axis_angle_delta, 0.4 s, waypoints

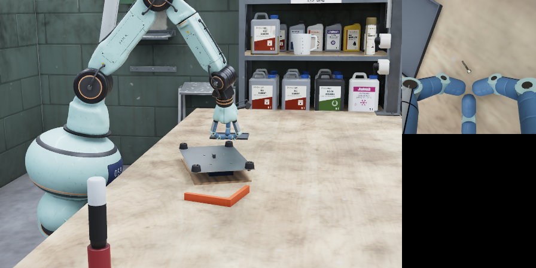R 402 170 789, 0 39 -92, 1 -92 -39, 11, tips 0 -14 132, 11 7 132, -12 7 133. Base. Camera 685 -1849 1244, -18 96 -21, 98 18 -1

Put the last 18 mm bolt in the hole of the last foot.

position: 0.6 1.8 -2.9; rotation: -0.01 0.01 -1.00 17.6; gripper: 1.0; thumb: 0.0 0.0 -0.1; index: 0.0 0.0 0.0; middle: 0.0 0.0 0.0
base: 0.0 0.0 0.0
